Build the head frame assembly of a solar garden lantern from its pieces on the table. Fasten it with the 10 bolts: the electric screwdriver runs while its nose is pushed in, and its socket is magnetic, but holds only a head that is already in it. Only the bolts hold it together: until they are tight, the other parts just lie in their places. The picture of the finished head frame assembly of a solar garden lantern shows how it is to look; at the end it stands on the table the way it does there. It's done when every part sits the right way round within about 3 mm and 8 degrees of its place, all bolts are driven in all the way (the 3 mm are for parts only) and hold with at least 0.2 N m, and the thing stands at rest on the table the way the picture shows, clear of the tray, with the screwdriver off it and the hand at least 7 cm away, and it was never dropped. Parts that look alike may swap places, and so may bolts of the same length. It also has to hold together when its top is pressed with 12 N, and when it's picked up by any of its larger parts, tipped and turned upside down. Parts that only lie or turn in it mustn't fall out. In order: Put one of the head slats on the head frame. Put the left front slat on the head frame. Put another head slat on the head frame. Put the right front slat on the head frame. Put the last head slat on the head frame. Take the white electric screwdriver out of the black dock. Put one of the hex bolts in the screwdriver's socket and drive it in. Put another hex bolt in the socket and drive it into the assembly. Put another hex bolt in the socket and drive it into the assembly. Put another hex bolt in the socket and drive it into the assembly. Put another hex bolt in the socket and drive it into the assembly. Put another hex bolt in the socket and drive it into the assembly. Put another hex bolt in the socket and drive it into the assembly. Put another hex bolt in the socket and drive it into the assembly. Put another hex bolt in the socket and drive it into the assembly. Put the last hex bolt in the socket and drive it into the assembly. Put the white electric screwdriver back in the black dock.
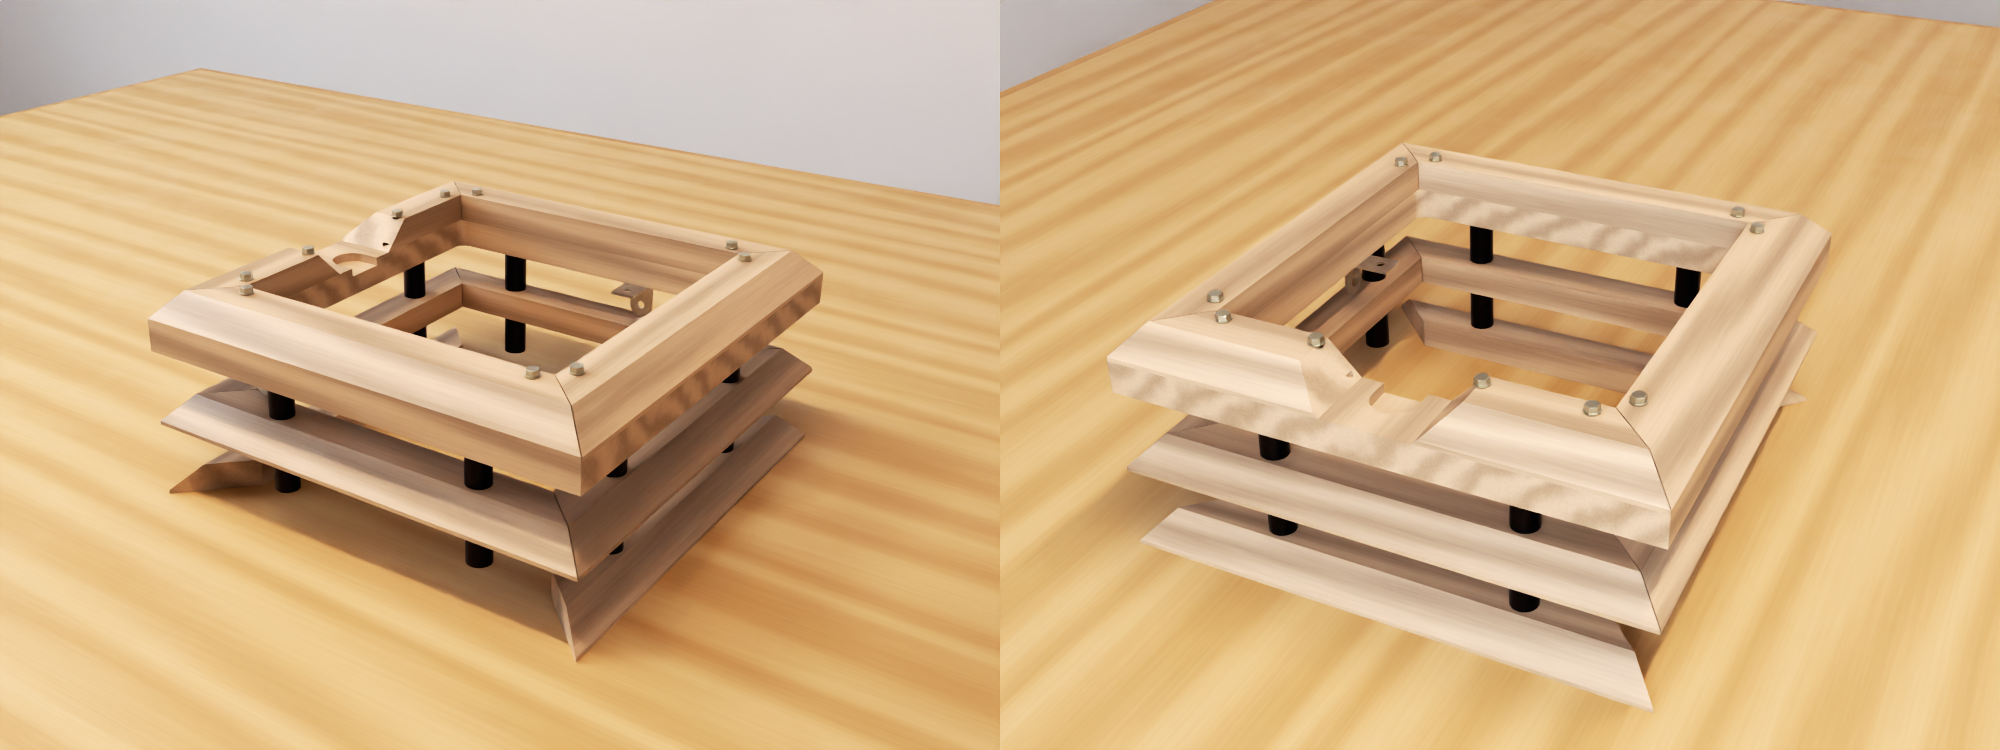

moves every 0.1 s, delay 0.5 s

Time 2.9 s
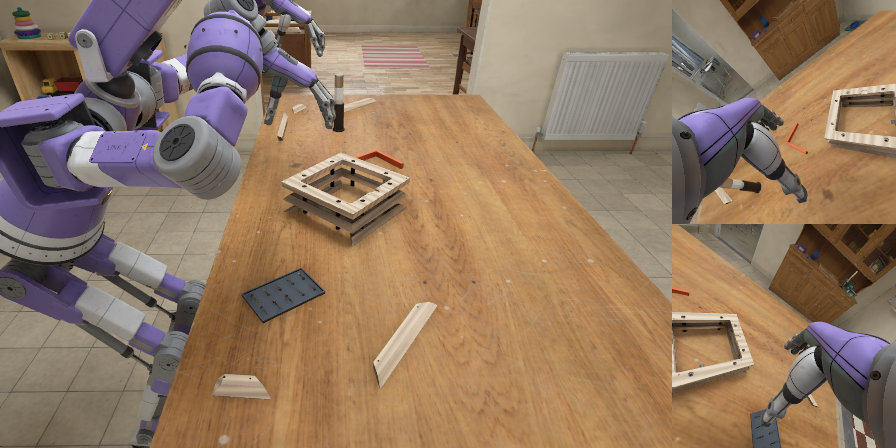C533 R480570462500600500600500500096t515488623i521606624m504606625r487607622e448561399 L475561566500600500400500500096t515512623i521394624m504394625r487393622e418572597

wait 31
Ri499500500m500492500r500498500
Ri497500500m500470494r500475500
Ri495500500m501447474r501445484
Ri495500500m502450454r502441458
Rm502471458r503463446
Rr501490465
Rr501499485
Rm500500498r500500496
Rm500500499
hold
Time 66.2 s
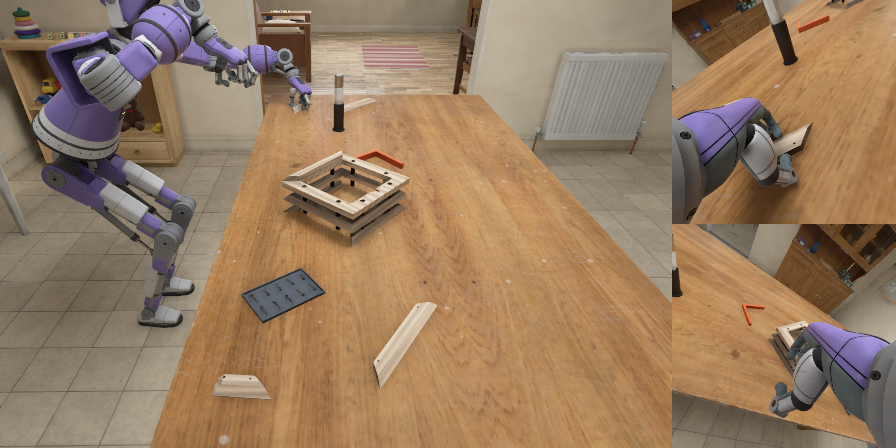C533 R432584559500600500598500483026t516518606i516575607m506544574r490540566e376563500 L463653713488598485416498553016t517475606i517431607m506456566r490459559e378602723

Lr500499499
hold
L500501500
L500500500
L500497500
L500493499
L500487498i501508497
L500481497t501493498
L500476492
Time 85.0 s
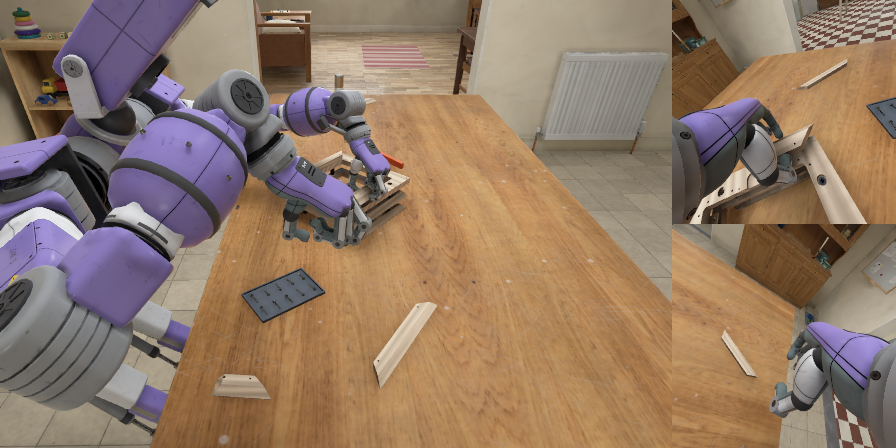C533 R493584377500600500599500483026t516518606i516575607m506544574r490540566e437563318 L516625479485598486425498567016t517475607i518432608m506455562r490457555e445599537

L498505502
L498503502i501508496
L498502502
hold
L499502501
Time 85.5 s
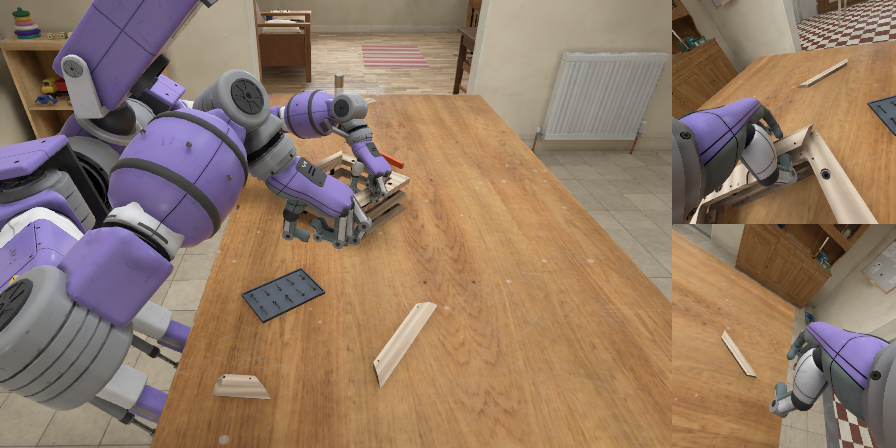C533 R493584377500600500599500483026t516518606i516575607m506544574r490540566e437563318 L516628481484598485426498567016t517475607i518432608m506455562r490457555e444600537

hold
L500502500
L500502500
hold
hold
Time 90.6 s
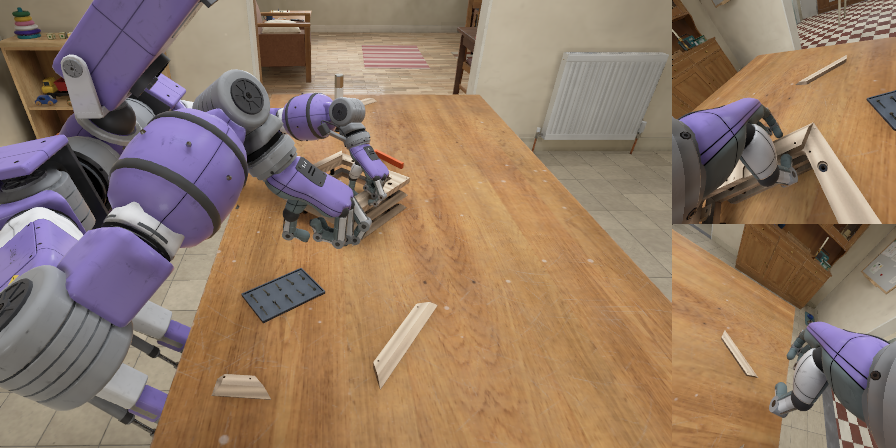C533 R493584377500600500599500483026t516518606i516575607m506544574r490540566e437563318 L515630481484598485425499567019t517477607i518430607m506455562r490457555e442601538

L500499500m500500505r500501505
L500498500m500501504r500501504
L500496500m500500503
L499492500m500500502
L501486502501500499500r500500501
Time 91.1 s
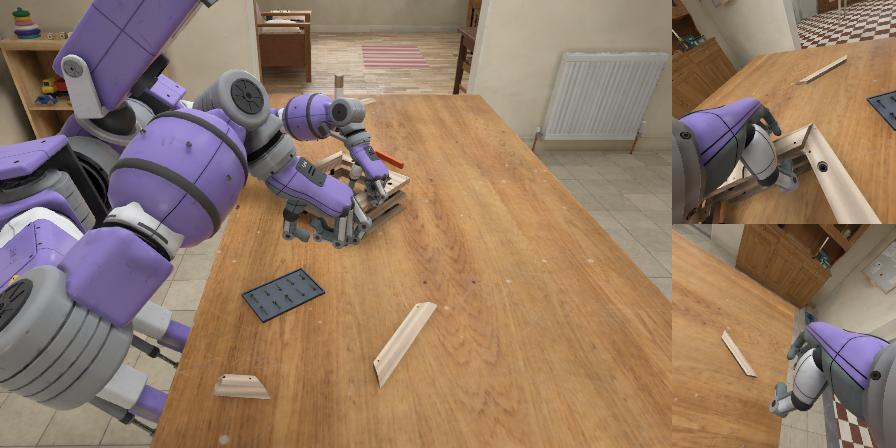C533 R493584377500600500599500483026t516518606i516575607m506544574r490540566e437563318 L516630481484598485425499567026t516482607i517425607m506456571r490459562e442601538

L505481505503500498500
L509478510505500495500
L515476515508500492500
L517477518510500491500
L514484515509500492500
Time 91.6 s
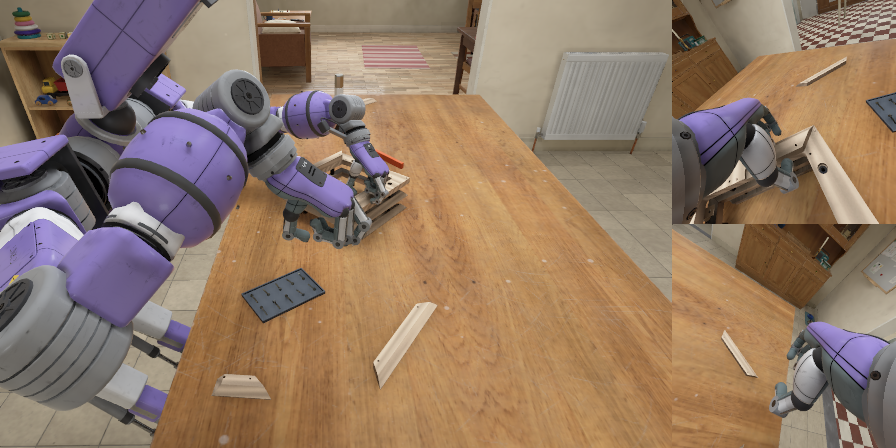C533 R493584377500600500599500483026t516518606i516575607m506544574r490540566e437563318 L516626482485598485425499567026t516482607i517425607m506456575r490460566e443600538

L509490510506500495500
L504496506
L501499502501500499500
hold
L500500499
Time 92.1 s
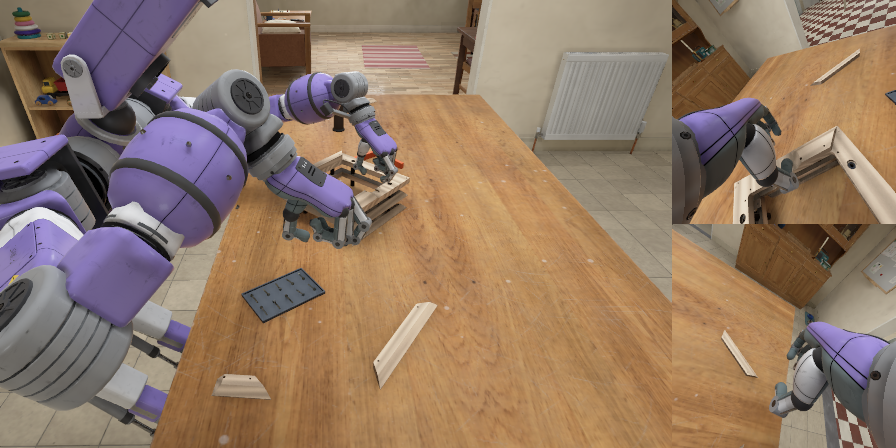C533 R493584377500600500599500483026t516518606i516575607m506544574r490540566e437563318 L523615489498600498425499567026t516482607i517425607m506456575r490460566e446594538

hold
hold
hold
hold
hold
hold
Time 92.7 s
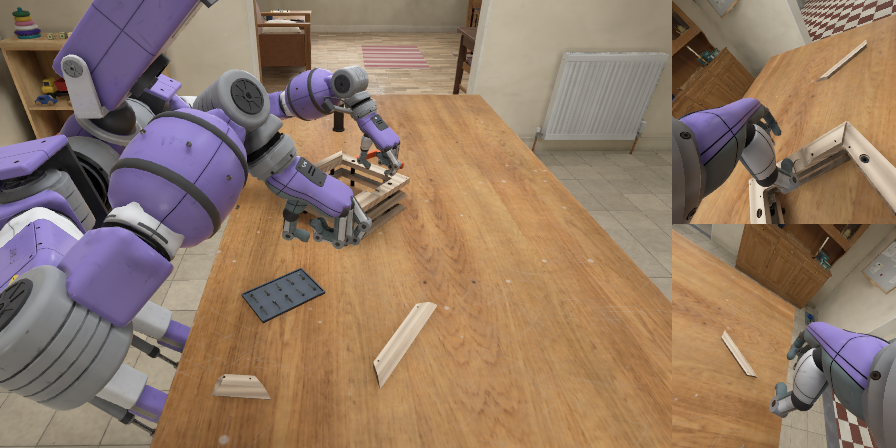C533 R493584377500600500599500483026t516518606i516575607m506544574r490540566e437563318 L524614491500600501425499566026t516482607i517425607m506456575r490460566e447593538

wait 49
L500500498
L501501494
L502503486
L504504476500499500500
L505505468500498500500e513502488
L506506461
L506507455500498500500
L505507454
L504508453499498500500
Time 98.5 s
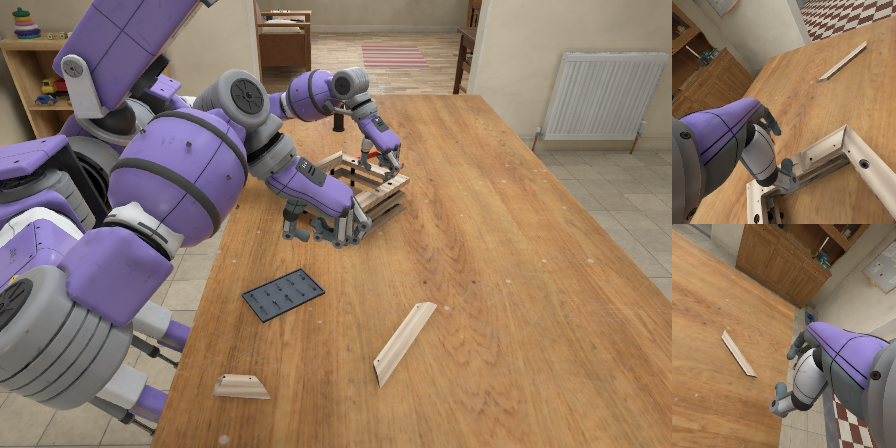C533 R493584377500600500599500483026t516518606i516575607m506544574r490540566e437563318 L525615485500600501425499566026t516482607i517425607m506456575r490460566e449594535

L505509454
L506510452500498499500
L507509453
L507509454500498500500
L507508455e514499467
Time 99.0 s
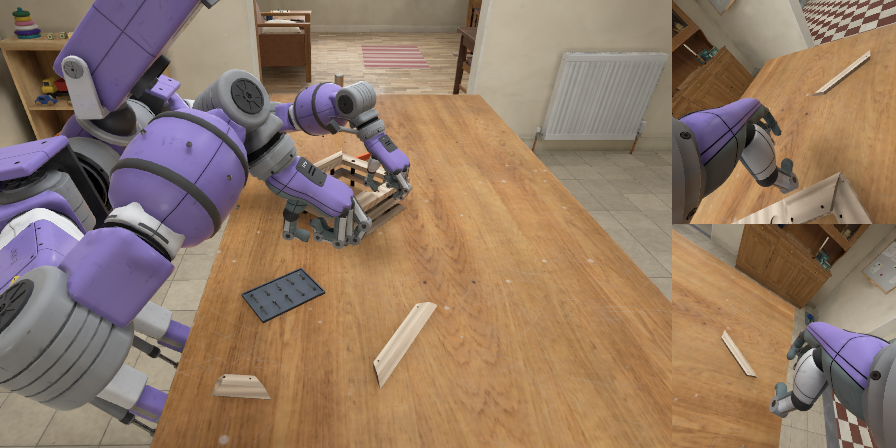C533 R493584377500600500599500483026t516518606i516575607m506544574r490540566e438563318 L527619462499600501423499563026t516482607i517425607m506456575r490460566e458597524

L507508454500498499500
L506509453
L506510453500498499500
L507510455
L506510457499498500500
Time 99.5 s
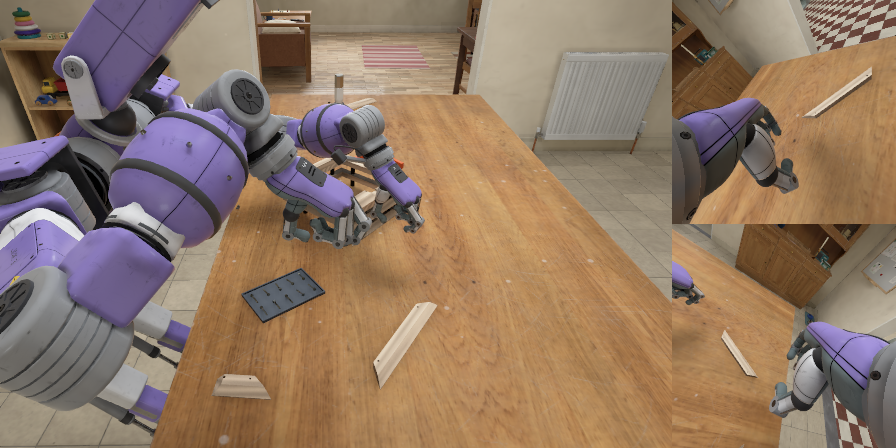C533 R493584377500600500599500483026t516518606i516575607m506544574r490540566e437563318 L530623439499600501421499561026t516482607i517425607m506456575r490460566e467599506

L505509461
L504506468500499499500
L502504478500499499500
L501503486
hold
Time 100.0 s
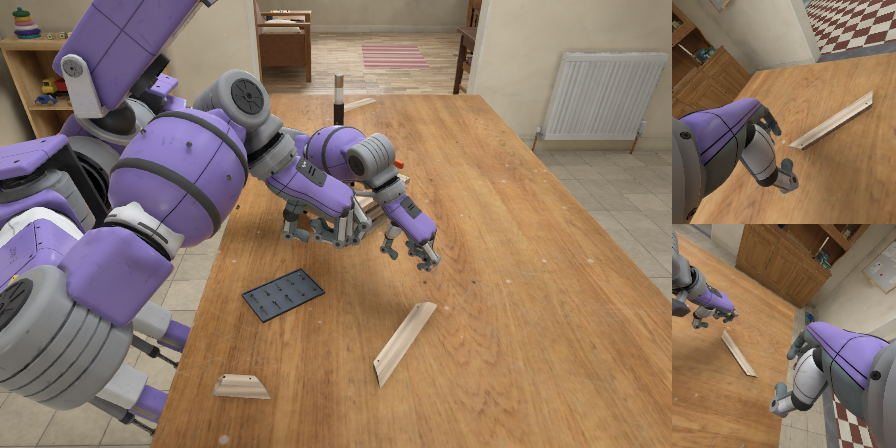C533 R493584377500600500599500483026t516518606i516575607m506544574r490540566e437563318 L533629412499600501419499558026t516482607i517425607m506456575r490460566e471598485

hold
hold
hold
hold
hold
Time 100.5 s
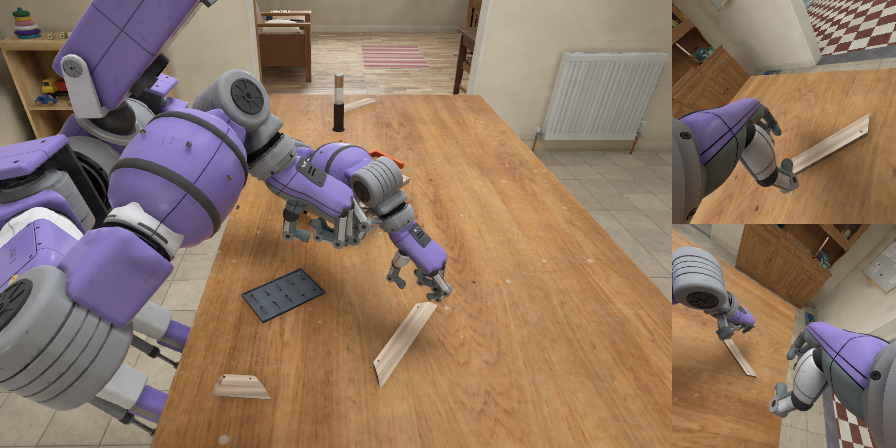C533 R493584377500600500599500483026t516518606i516575607m506544574r490540566e437563318 L534631402500600500418499557026t516482607i517425607m506456575r490460566e471598475

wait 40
L499502499499500501500
L497508496498500502500
L496515492496500503500e498506499
L494522490494500505500
L493527489493500506500
L493528489492500506500
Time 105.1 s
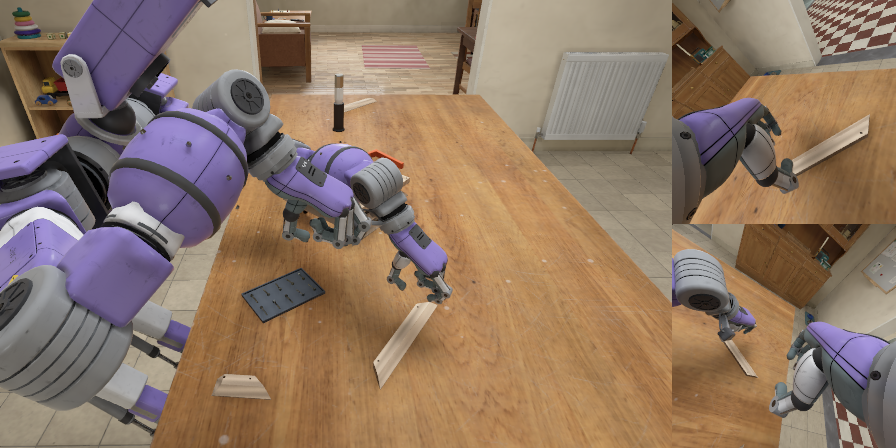C533 R493584377500600500599500483026t516518606i516575607m506544574r490540566e437563318 L534631402499600500418500557026t516482607i517425607m506456575r490460566e471598475

L495525492493500505500
L497520496496500503500
L499515498
L500514499
L500512500500500500500
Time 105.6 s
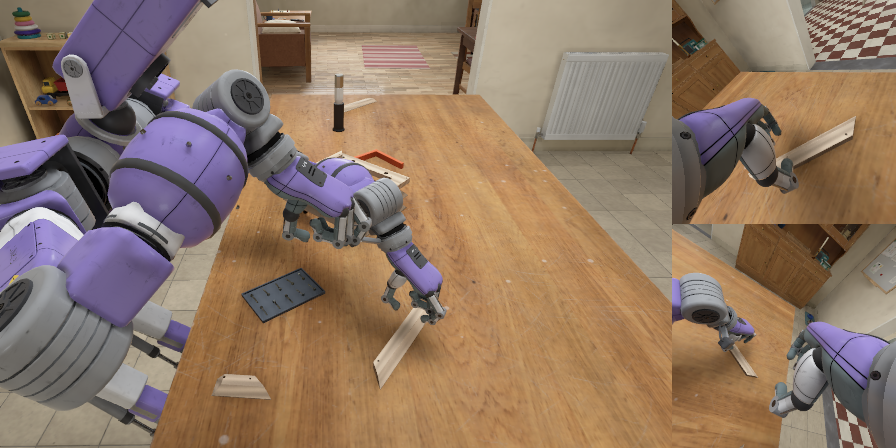C533 R493584377500600500599500483026t516518606i516575607m506544574r490540566e437563318 L530644396489599488418498557026t516482607i517425607m506456575r490460566e469604473

L500510500
L500507500
L500504500
L500503500
hold
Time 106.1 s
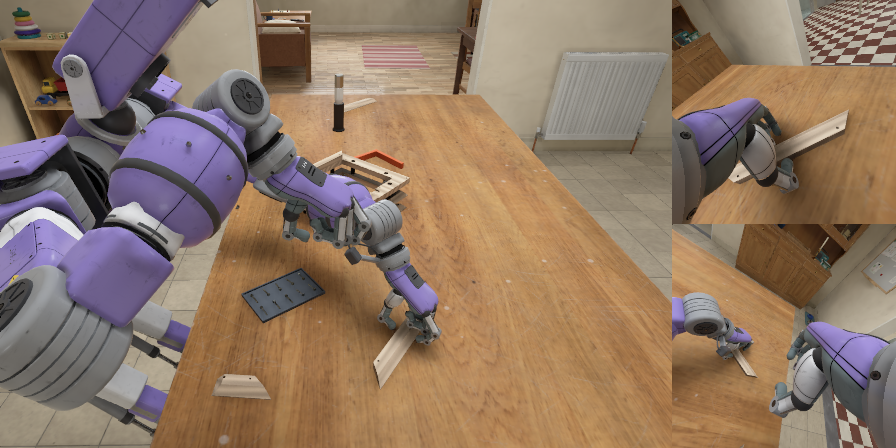C533 R493584377500600500599500483026t516518606i516575607m506544574r490540566e437563318 L530651395487598486418498558026t516482607i517425607m506456575r490460566e467608472

hold
hold
Li499499501
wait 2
Lt500498500i500502501
Lt501492500i501507501
Li501503500
Lt500497499i500503499m500500499r500500499
Lt500496498i501504498m500500497r500500497
Lt500495498i501506498m500500497
Lm500500497r500500497
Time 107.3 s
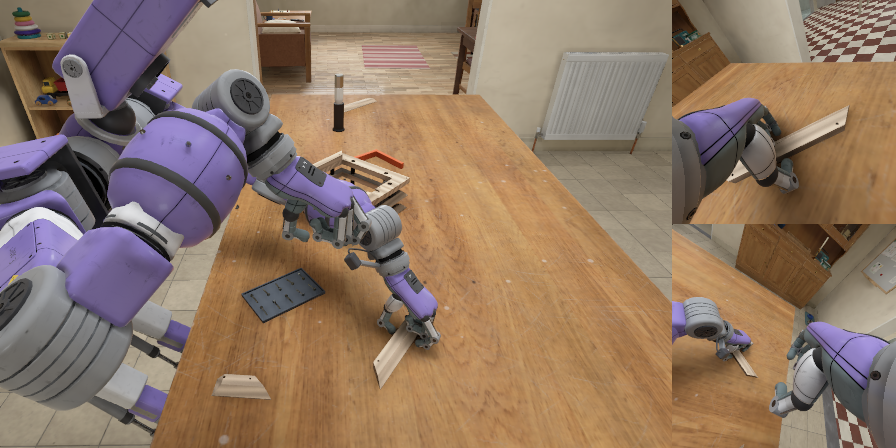C533 R493584377500600500599500483026t516518606i516575607m506544574r490540566e437563318 L530653395488598486418498558025t516481607i516426608m506457574r490460566e467609472

Lt500493499i500506499m500500497r500500497
Li501506499m500500497
Lt501492498i501507498m500500497r500500497
Lm500500497
L500502500m500500497r500499497
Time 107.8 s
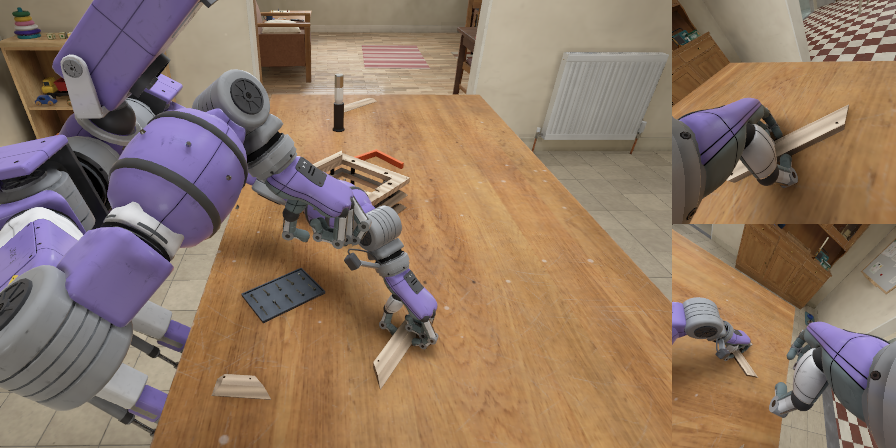C533 R493584377500600500599500483026t516518606i516575607m506544574r490540566e437563318 L530653395488598486418498558017t517476606i518431606m506456571r490460563e466609472

Lm500500497r500499497
Lm500499498
Lm500499498r500499498
hold
L500501500r500499499
